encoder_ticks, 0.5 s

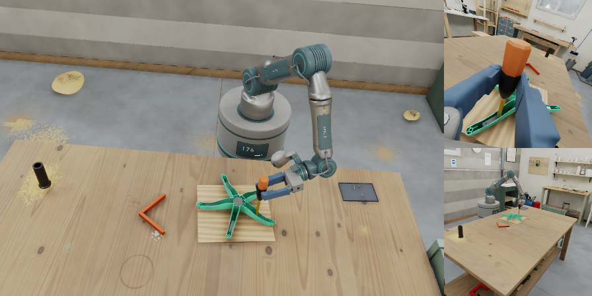R joints -28 42 112 -77 81 -26, 557 9 174, 33 -91 -23, -94 -34 0, 31. Torso joints 110. Base. Camera 1503 -129 1283, -71 -1 -70, -6 100 6
1731,2525,3322,1175,2973,1753,31,110,0,0,2048

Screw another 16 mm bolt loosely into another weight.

1732,2527,3322,1174,2969,1757,22,110,0,0,2048
